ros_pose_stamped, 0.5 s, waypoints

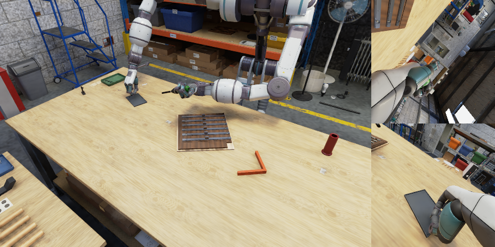R 490 -703 22, 1 7 -100, 100 6 1, 0, tips 24 49 133, 28 65 135, 9 55 83. L 630 -250 295, 43 -25 87, -90 -9 42, 0, tips 85 -117 98, 31 -59 102, 7 -51 91. Base. Camera 1591 313 844, -70 -39 -60, -47 88 -3
right_pose: {position: {x: 0.4899, y: -0.7029, z: 0.0216}, orientation: {x: -0.684, y: -0.728, z: -0.029, w: 0.022}}
right_gripper: {position: 0.0000}
right_thumb: {thumb_x: 0.0241, thumb_y: 0.0493, thumb_z: 0.1332}
right_index: {index_x: 0.0278, index_y: 0.0648, index_z: 0.1351}
right_middle: {middle_x: 0.0087, middle_y: 0.0550, middle_z: 0.0834}
left_pose: {position: {x: 0.6305, y: -0.2499, z: 0.2950}, orientation: {x: 0.251, y: 0.061, z: 0.696, w: 0.670}}
left_gripper: {position: 0.0000}
left_thumb: {thumb_x: 0.0851, thumb_y: -0.1170, thumb_z: 0.0984}
left_index: {index_x: 0.0313, index_y: -0.0593, index_z: 0.1024}
left_middle: {middle_x: 0.0067, middle_y: -0.0510, middle_z: 0.0910}
base: {forward: 0.0000, left: 0.0000, turn_left: 0.000}

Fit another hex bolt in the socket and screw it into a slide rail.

right_pose: {position: {x: 0.4991, y: -0.7104, z: 0.0426}, orientation: {x: -0.736, y: -0.677, z: 0.007, w: -0.005}}
right_thumb: {thumb_x: 0.0241, thumb_y: 0.0519, thumb_z: 0.1333}
right_index: {index_x: 0.0279, index_y: 0.0632, index_z: 0.1345}
right_middle: {middle_x: 0.0087, middle_y: 0.0542, middle_z: 0.0837}
left_pose: {position: {x: 0.6308, y: -0.2496, z: 0.2964}, orientation: {x: 0.251, y: 0.063, z: 0.695, w: 0.670}}
left_thumb: {thumb_x: 0.0832, thumb_y: -0.1179, thumb_z: 0.0987}
left_index: {index_x: 0.0314, index_y: -0.0589, index_z: 0.0987}
left_middle: {middle_x: 0.0068, middle_y: -0.0529, middle_z: 0.0871}
base: {forward: 0.0004, left: 0.0002, turn_left: 0.000}
